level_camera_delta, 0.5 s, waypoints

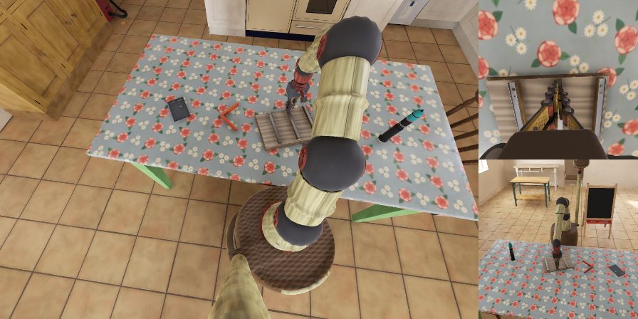R 272 810 655, 0 100 1, 97 0 22, 0. Base. Camera 1623, 0 91 40, 100 0 0

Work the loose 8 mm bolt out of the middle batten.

R500501500 B500500500
